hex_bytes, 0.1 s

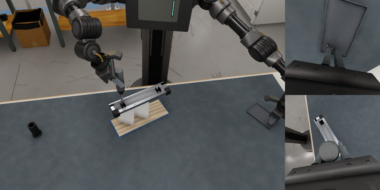R -88 749 667, 51 86 6, 16 -2 -99, 37. L 700 1075 674, 0 100 0, 78 0 63, 12. Base. Camera 1099, 0 78 62, 100 -1 0

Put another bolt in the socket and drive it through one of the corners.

7F4806804800800800C0A800800800800800800E40800800800
